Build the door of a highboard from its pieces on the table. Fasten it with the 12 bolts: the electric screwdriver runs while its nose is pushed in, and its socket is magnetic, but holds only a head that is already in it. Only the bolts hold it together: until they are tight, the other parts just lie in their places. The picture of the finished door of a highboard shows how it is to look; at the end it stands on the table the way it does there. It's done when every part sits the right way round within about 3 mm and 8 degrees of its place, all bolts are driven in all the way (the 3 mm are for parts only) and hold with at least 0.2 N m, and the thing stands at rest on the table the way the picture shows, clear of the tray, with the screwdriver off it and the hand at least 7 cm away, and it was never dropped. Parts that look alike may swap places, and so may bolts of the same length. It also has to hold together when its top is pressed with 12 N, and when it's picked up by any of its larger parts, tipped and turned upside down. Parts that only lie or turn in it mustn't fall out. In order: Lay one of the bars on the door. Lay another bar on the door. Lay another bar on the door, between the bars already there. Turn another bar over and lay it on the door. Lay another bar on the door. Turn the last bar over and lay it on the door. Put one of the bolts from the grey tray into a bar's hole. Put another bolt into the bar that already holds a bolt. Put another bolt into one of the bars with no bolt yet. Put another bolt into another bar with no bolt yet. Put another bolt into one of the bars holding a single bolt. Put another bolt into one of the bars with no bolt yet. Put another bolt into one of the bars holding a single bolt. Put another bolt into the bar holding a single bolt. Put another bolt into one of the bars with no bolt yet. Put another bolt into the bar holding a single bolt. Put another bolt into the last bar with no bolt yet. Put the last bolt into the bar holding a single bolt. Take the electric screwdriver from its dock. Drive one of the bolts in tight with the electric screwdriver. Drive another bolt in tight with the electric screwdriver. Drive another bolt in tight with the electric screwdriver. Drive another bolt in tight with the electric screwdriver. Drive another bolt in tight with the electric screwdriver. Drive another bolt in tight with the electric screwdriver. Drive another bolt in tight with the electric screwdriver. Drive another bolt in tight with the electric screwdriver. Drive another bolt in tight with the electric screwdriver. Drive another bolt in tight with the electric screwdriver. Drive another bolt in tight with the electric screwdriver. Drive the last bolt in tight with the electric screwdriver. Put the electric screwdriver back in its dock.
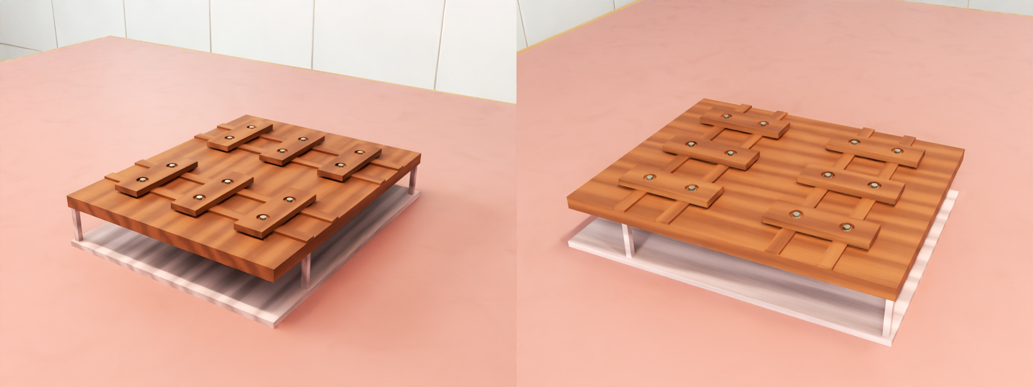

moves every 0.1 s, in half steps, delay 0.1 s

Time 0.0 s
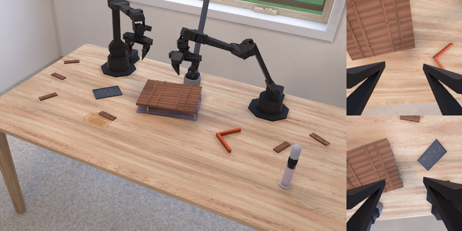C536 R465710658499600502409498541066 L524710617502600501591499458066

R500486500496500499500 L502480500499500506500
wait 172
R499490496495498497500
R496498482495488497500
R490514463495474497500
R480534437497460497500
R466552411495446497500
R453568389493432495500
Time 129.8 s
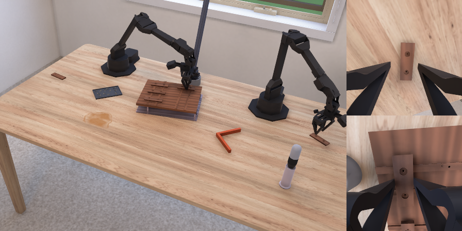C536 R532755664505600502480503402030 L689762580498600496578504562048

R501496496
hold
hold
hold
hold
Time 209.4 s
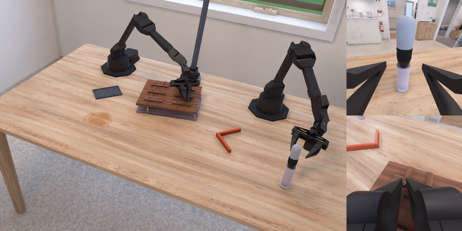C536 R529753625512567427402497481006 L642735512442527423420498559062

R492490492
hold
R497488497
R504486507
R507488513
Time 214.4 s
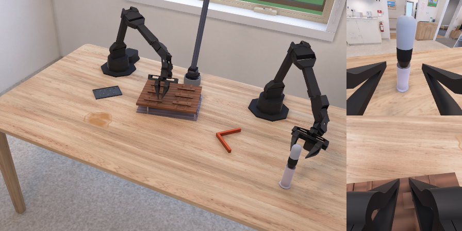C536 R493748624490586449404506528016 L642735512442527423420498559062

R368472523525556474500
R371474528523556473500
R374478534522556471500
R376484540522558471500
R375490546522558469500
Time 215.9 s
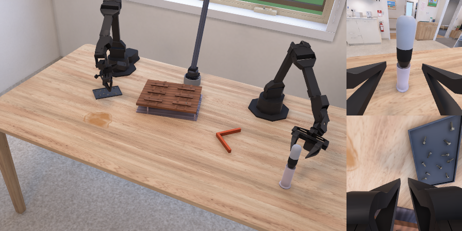C536 R427757652523597496491507599013 L641735512442527423420498559062

R450522550498542474500
R462528541500532480500
R471528527499522486500
R481524514
R489522506
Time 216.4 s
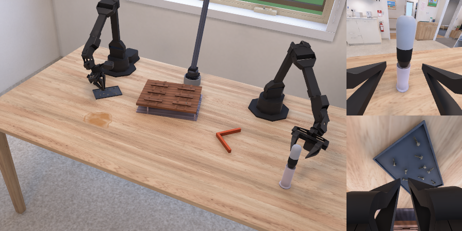C536 R417763663538592490518504598013 L641735512442527423420498559062

R492514502
R496508501500502500500
L499482496496500501500
hold
hold
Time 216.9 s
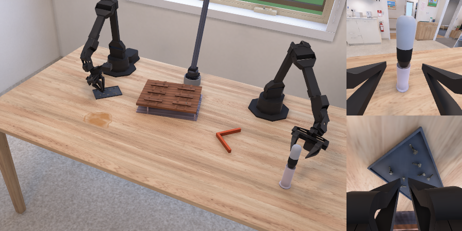C536 R416767664539591489520503598013 L641735512442527423420498559062

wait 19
R498504498
R498510498
R498516498
R497516497
R497512497
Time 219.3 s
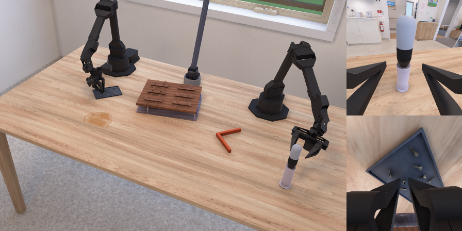C536 R416769664539591489521503598013 L641735512442527423420498559062

hold
hold
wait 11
R498500498498500500487
hold
hold
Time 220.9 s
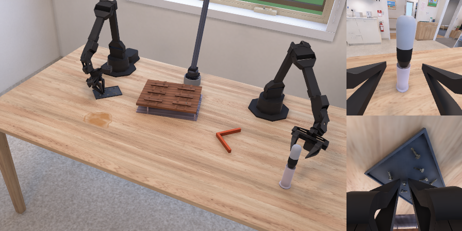C536 R416770664539591489521503598009 L641735512442527423420498559062

hold
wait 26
R495492495496500501500
R494480491494500501500
R495472489495500503500
R499462486493498504500
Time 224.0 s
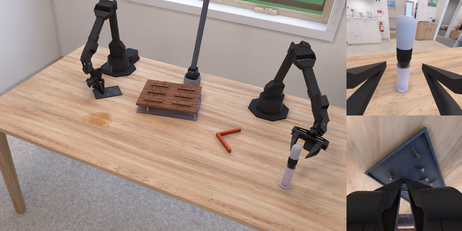C536 R416769663540591489521503598006 L641735512442527423420498559062

R505454474493494508500
R517448464492486512500
R532448450492474520500
R545452437493462526500
R559452426491454533500
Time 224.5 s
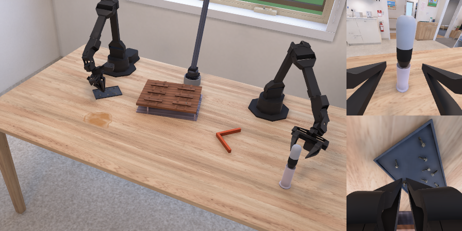C536 R419764660535593492513504599006 L641735512442527423420498559062

R570450419489448535500
R573452421486446538500
R571454423483446536500
R574454426481448535500
R581452429481448533500
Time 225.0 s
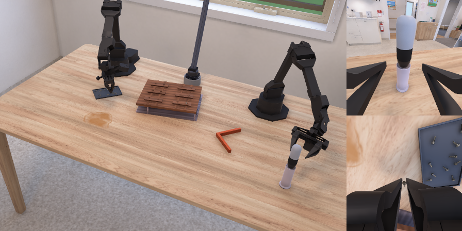C536 R432757647514599495477508597006 L641735512442527423420498559062

R591450431477448534500
R601448431475446534500
R610450431470444533500
R618454433470444531500
R622460438467444528500
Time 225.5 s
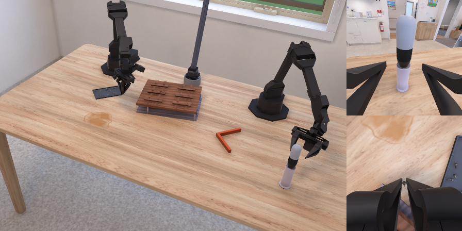C536 R450750635495599484441510580006 L641735512442527423420498559062

R621464445467446526500
R618468451466446522500
R617470456465446520500
R622472459463446518500
R633472461461446517500
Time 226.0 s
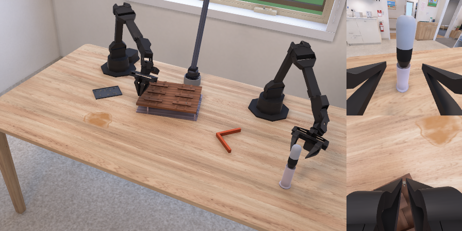C536 R470748628488593465417511555006 L641735512442527423420498559062

R643472469460444515500
R646470476460442513500
R644468485459444511500
R641466491461446509500
R631470500464450506500
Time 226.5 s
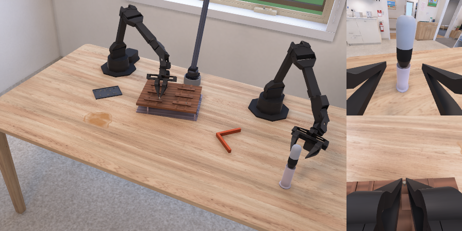C536 R498746623497579439401507514006 L641735512442527423420498559062

R618476505468456503500
R592488510474466502500
R567502514482474502500
R543512517
R524516517494490501500
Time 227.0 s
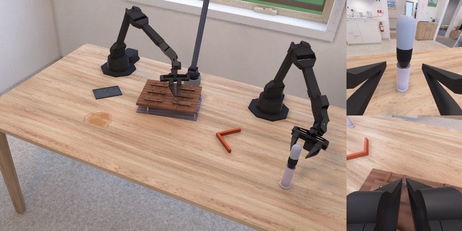C536 R516747625511569428401504488006 L641735512442527423420498559062

R513510513
R508502510
R508496507
hold
hold
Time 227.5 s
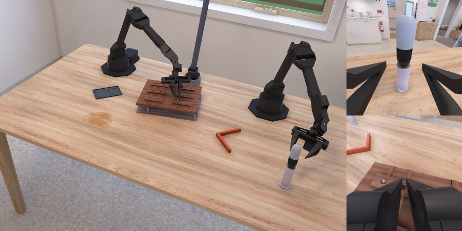C536 R517750627512568428401503486006 L641735512442527423420498559062

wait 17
R504494501
R502500500
R502506500
R502506500
R499502496
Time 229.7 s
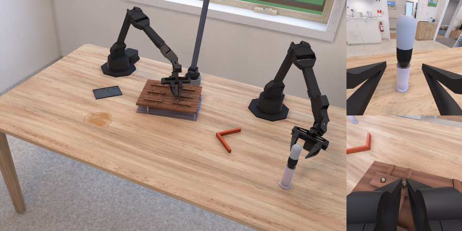C536 R517751627512568428401503486006 L641735512442527423420498559062

R496498493
R504494499
R510494506
R510494510
R510494508
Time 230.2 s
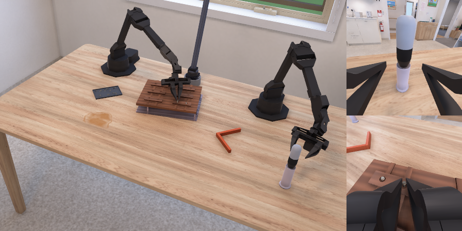C536 R518753627513568427401503485006 L641735512442527423420498559062

R504494499
R495496489
R493496487
R494496489
R500494498
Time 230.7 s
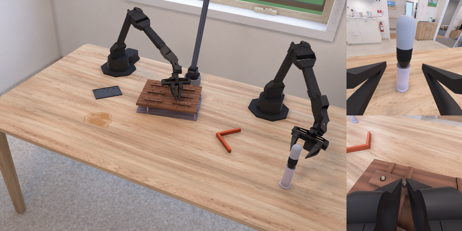C536 R518753627513568427401503485006 L641735512442527423420498559062

R506494507
R508494510
R508492508
R502492500
R494492493
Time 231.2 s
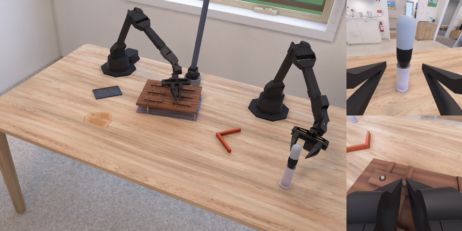C536 R518754627512568427401503486006 L641735512442527423420498559062

R494494491
R494494489
R496494493
R500494498
R502494498
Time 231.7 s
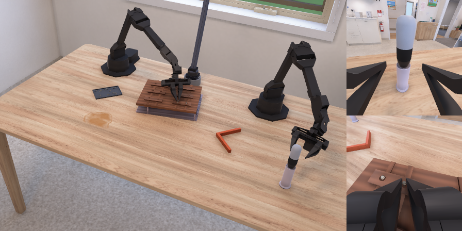C536 R518754627513568428401503485006 L641735512442527423420498559062

hold
hold
hold
hold
hold
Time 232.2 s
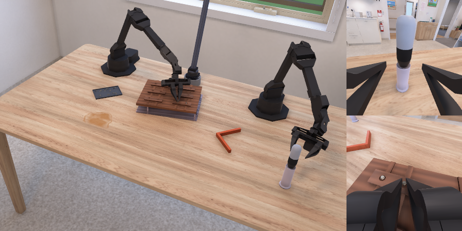C536 R518754627513568427401503485006 L641735512442527423420498559062

hold
hold
hold
hold
hold
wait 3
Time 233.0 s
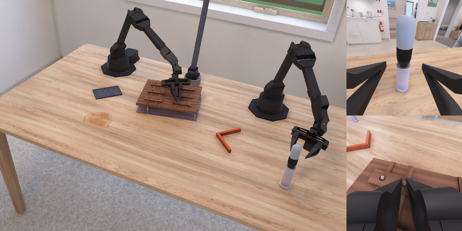C536 R518754627513568427401503485006 L641735512442527423420498559062

hold
hold
hold
hold
hold
